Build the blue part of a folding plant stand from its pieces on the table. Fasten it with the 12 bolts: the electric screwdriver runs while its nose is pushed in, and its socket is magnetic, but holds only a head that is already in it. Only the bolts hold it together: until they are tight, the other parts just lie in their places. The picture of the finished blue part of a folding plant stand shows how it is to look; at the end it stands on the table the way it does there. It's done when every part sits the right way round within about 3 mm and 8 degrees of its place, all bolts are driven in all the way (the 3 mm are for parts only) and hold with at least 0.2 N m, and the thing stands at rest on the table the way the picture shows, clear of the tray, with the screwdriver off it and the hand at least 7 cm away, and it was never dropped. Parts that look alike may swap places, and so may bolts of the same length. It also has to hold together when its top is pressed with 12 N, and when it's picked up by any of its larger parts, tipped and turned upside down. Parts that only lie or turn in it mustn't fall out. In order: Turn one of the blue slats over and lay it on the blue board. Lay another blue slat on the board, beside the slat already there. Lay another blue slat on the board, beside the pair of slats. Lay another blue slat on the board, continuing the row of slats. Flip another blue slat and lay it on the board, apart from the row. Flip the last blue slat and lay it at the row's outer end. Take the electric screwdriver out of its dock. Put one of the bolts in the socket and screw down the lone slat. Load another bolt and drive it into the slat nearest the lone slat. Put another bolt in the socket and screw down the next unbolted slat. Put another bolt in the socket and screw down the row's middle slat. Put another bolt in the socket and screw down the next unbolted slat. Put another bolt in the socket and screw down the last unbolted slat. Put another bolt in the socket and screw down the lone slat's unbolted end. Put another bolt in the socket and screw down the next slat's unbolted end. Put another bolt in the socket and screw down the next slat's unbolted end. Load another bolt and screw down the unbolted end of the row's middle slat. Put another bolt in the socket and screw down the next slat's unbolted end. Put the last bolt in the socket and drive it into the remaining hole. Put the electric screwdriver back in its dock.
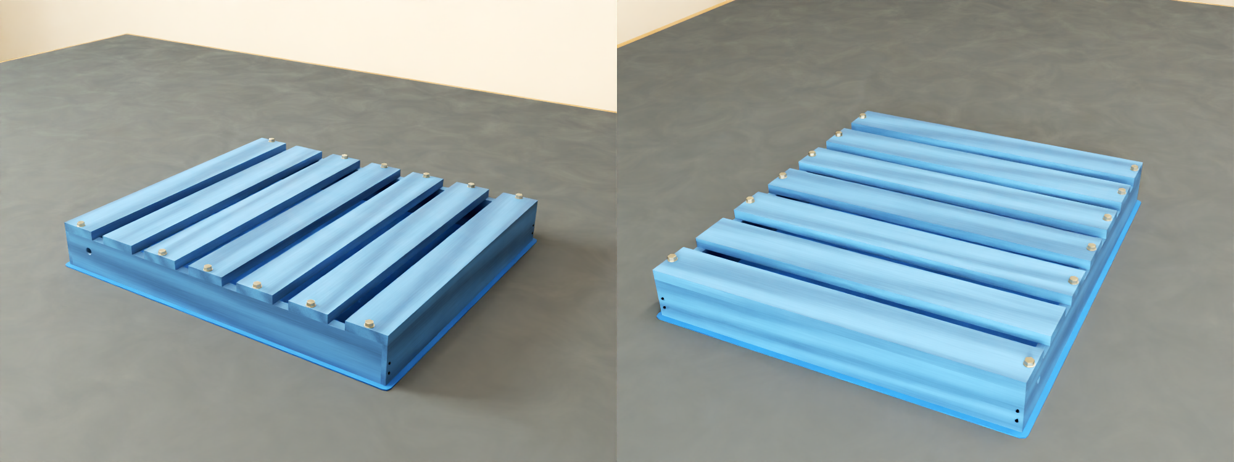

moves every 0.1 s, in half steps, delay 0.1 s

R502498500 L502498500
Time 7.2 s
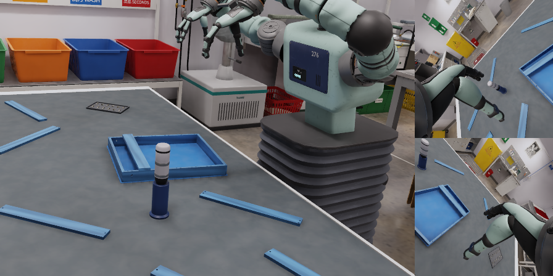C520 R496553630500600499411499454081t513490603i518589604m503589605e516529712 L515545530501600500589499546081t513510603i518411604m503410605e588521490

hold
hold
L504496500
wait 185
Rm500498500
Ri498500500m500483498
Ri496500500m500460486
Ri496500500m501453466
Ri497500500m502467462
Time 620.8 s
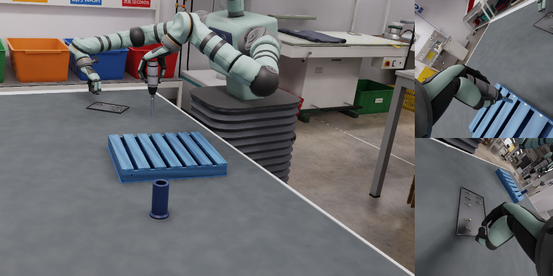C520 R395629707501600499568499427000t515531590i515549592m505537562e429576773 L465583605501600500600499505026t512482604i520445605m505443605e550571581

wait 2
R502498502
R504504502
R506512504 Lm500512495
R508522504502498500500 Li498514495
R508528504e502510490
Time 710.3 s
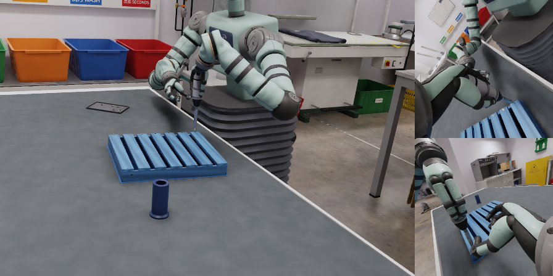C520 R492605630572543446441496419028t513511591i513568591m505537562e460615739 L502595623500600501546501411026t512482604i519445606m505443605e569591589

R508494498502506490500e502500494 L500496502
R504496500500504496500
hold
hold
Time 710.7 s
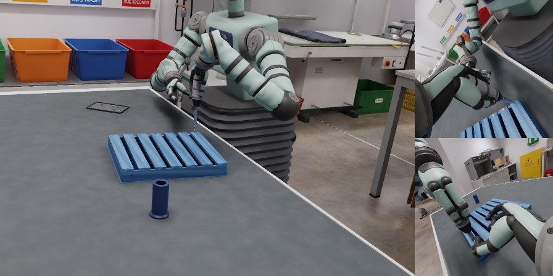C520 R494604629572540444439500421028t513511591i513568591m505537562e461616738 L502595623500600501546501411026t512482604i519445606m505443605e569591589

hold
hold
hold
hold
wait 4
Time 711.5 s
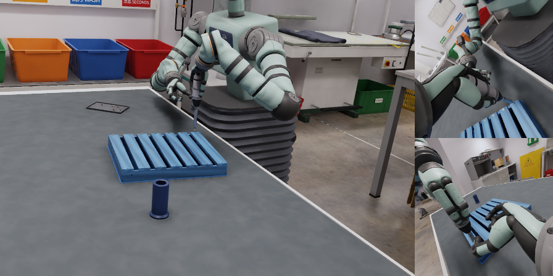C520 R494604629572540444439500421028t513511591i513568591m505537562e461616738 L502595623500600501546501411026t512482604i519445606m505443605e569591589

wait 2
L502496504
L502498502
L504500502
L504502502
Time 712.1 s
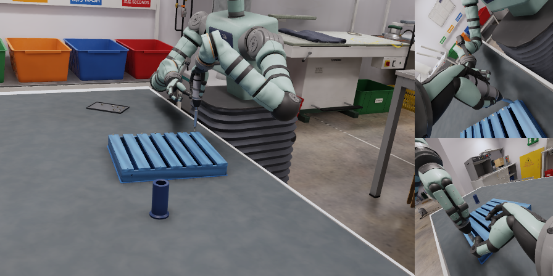C520 R494604629572540444439500421028t513511591i513568591m505537562e461616738 L503595623500600501546501411026t512482604i519445606m505443605e570591589

hold
Lt502475492
L502496504
hold
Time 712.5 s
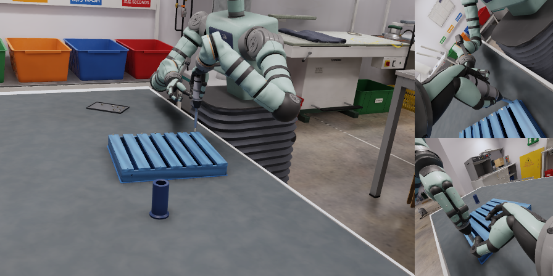C520 R494604629572540444439500421028t513511591i513568591m505537562e461616738 L503596623500600501546501411026t512482604i519445606m505443605e570592589

hold
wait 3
L500496502
L498500502
L498502502
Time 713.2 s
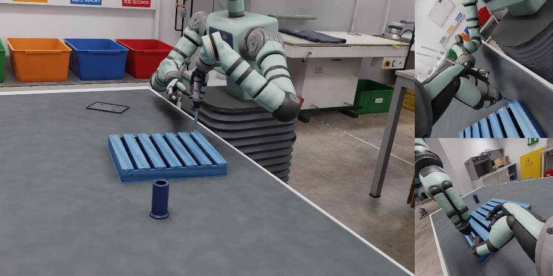C520 R494604629572540444439500421028t513511591i513568591m505537562e461616738 L503596622500600501546501411026t512482604i519445606m505443605e570592590

L500502504
L502498504
hold
hold
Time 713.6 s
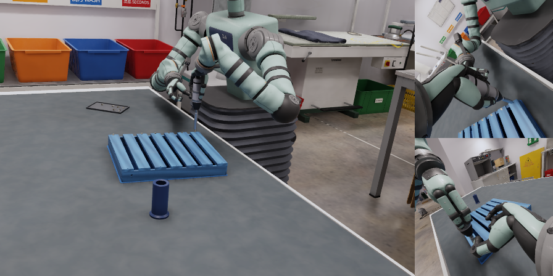C520 R494604629572540444439500421028t513511591i513568591m505537562e461616738 L503597623500600501546501411026t512482604i519445606m505443605e570593590

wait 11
R504498502 L502496502
R508500498
R516502492 L502498504
R524508486 L502500504
R530512482 L502500502500500502500
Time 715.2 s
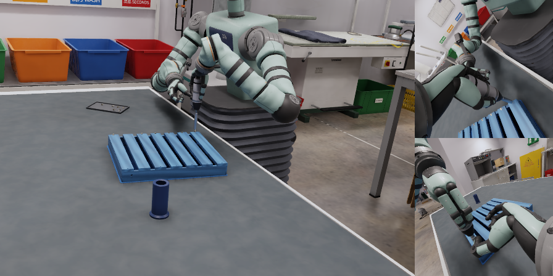C520 R496605627572540444439500421028t513511591i513568591m505537562e463617736 L503598623500600501546501411026t512482604i519445606m505443605e571593590

R530512480 L500500502
R526510482
R520506488 L502498504e496510506
R514502492
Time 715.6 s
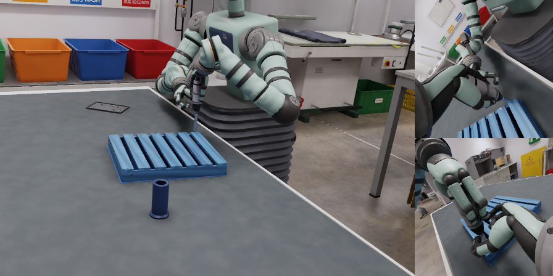C520 R502609622572540444439500421028t513511591i513568591m505537562e468618732 L503599622499600501546501411026t512482604i519445606m505443605e570595591

R510500496 L500496502500498500500
R506500500
hold
hold
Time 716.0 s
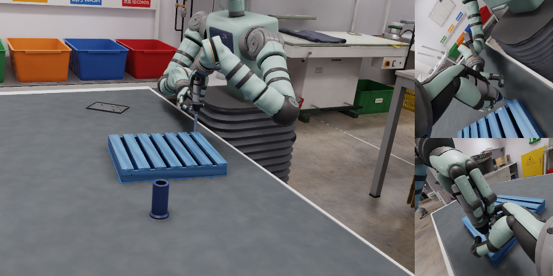C520 R504609621572540444439500421028t513511591i513568591m505537562e470618731 L503599622499600501547501412026t512482604i519445606m505443605e570595592

Rt500502500i500498500
Rt500505500i500495500
hold
Rt500504500i500495500
Ri500495500
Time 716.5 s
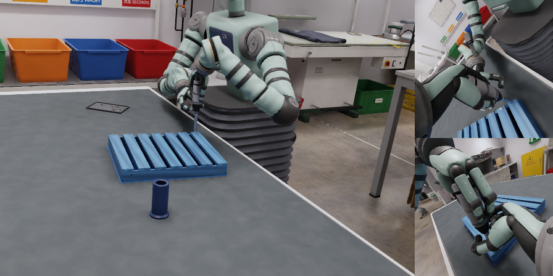C520 R504609621572540444439500421022t513515591i513563591m505537562e470618731 L503599622499600501547501412026t512482604i519445606m505443605e570595592

Ri501495500
Rt500496500i501495500
Ri501495500
Rt500502499i500498499
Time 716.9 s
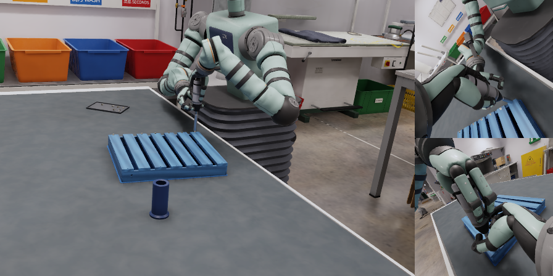C520 R504609621572540444439500421020t513515591i514558592m505537562e470618731 L503599622499600501547501412026t512482604i519445606m505443605e570595592

Rt501510498i501494497m500500498
Rt501515496i502489494m500500497
Rt501513496i502488494
Rt501511497i502487495m500500497 L502498502i499514495
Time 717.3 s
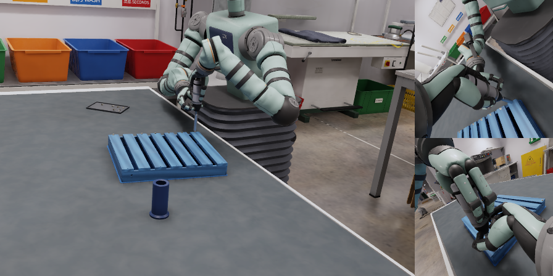C520 R504610621572541444439500421011t514522589i515556590m505537560e470618731 L503599623499600501547501412026t512482604i519445606m505443605e570595592

Ri502487495
Rt502511496i503486494m500500497
hold
Rm500500497 Lt503475492
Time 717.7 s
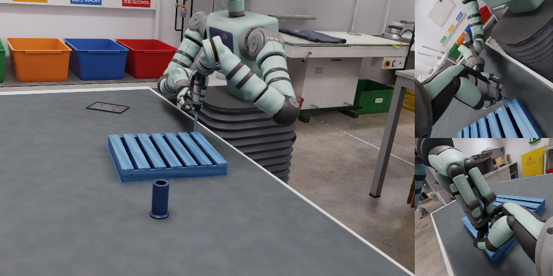C520 R504610621572540444439500421011t514523590i515555591m505537557e470618731 L503599622499600501547501412026t512482604i521445605m505443605e571595592

Rt501512495
Rm500500498
Rm500501498
hold
Lm500511496
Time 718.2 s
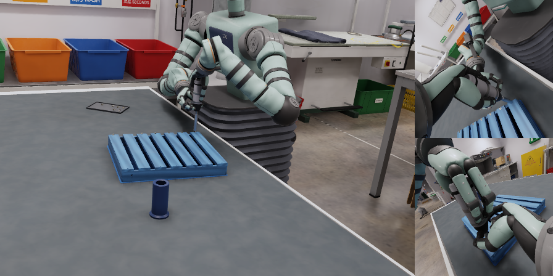C520 R504610621572540444439500421011t514523590i516555591m505538553e470618731 L503599622499600501547501412026t512483604i521445605m505443605e571595592

hold
Lt501485497i498508498m500506498
Lt500499500i500501500m500501500
Rt502511495 Lt500501500i500499500m500499500
Lt500501500i500499500m500498500
Lt500501500i500498500m500498500
Lt500502500i500497500m500497500
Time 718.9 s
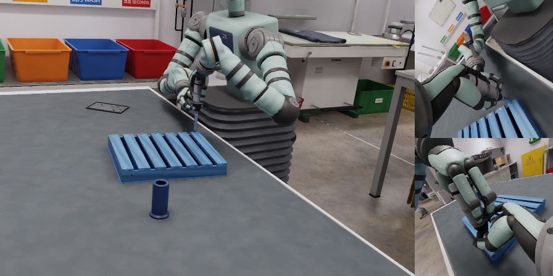C520 R504609621572540444439500421011t515523590i516555591m505538553e470618731 L503599622499600501547501412031t512485605i521443606m505441605e571595592

Lt500503500i500492500m500496500
Li499494500m500496500
hold
Lt501499500
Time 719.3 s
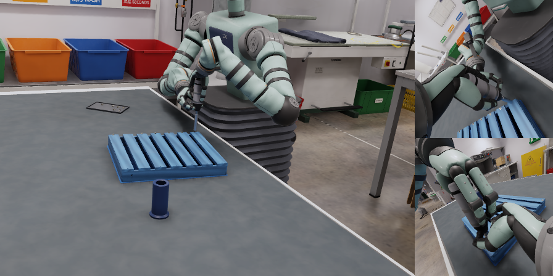C520 R504609621572540444439500421011t515523590i516555591m505538553e470618731 L503599622499600501547501412038t513487605i520436606m505437605e571595592

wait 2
Lt500499500
L502496502496500498500t500499500
L502498500
hold
L500502502
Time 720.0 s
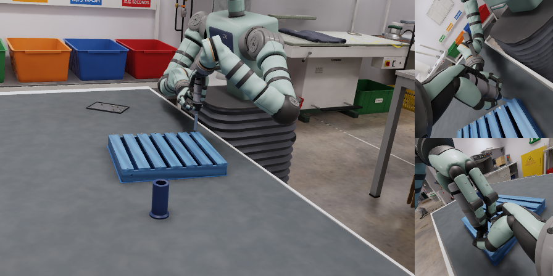C520 R504609621572540444439500421011t515523590i516555591m505538553e470618731 L503599622500600500547500412037t513486605i520436606m505437605e571594591

R502498502 L500504504498500500500
R502500502 L502504504
R502502502 L502506502
R502504502 L500508502
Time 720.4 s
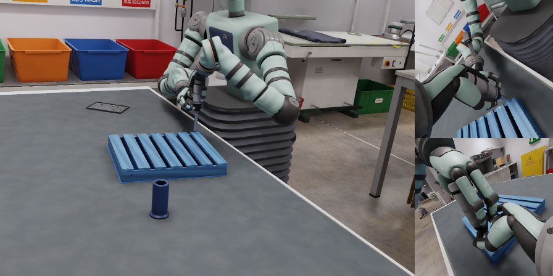C520 R504610621572540444439500421011t515523590i517555591m505538553e470618731 L503600622500600499547499412037t513486605i520436606m505437605e571595592

R500502500 L500506502
R500500500
Rt501512495 L502504502
Li500504500m500502500
